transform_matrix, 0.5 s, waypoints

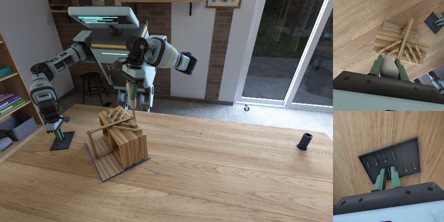R 569 -201 781, 0 0 -100, 95 30 0, 15. L 568 265 1104, 19 -16 -97, -65 -76 0, 33. Base. Camera 1211 565 1468, -82 -18 -54, -21 98 0
right matrix: -0.301 0.954 0.002 0.569 0.954 0.301 0.000 -0.201 -0.001 0.002 -1.000 0.781; gripper: 0.015
left matrix: 0.736 -0.650 0.190 0.568 -0.630 -0.760 -0.162 0.265 0.249 0.000 -0.968 1.104; gripper: 0.033
base: 0.000 0.000 0.000

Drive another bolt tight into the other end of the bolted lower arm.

right matrix: -0.302 0.953 0.002 0.569 0.953 0.302 0.000 -0.201 -0.001 0.002 -1.000 0.774; gripper: 0.014
left matrix: 0.735 -0.650 0.191 0.568 -0.630 -0.760 -0.162 0.265 0.250 -0.001 -0.968 1.105; gripper: 0.000
